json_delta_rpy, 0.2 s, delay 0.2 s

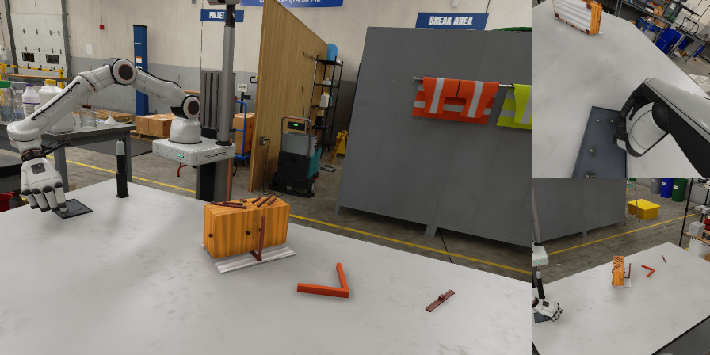R 694 101 14, -23 8 -97, 34 94 0, 0, tips 24 53 154, 26 81 157, 9 62 105, -14 57 94, -30 55 85. Base. Camera 1133 1188 503, -81 -51 -30, -55 83 10

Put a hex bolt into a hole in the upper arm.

{"arm": {"position": {"x": -4.8, "y": 1.5, "z": -6.3}, "rotation": {"roll": 1.5, "pitch": -0.5, "yaw": -1.2}}}
